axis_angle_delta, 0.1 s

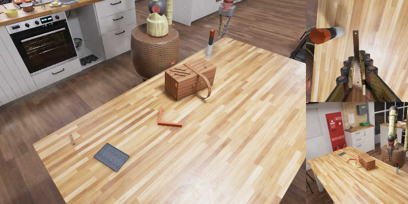R 407 275 998, -1 1 -100, 97 25 0, 10. Base. Camera 1090 -1007 1587, -55 49 -67, 68 73 -2

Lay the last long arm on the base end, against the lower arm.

position: 1.4 -5.7 -0.9; rotation: -0.17 0.00 0.99 4.6; gripper: 0.0
base: 0.0 0.0 0.0
